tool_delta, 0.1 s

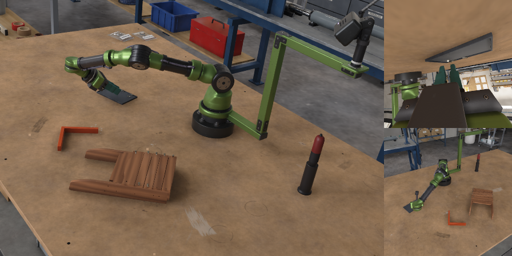R -217 892 1763, 73 58 35, -43 0 90, 14. Camera 1696, 6 51 86, 99 -11 0

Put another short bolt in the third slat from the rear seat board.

R496499510500500500500
